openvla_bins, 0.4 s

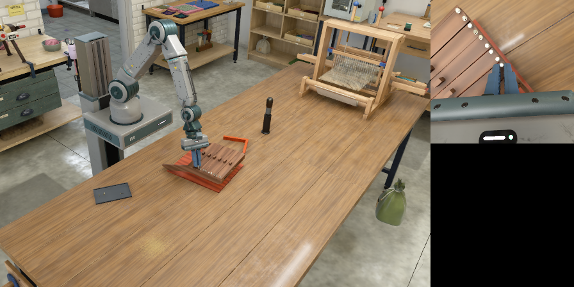R -78 88 1679, 10 96 27, -91 20 -37, 6. Base. Camera 1863, 4 -83 -55

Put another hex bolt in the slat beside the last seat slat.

127 130 129 128 128 128 0 128 128 128
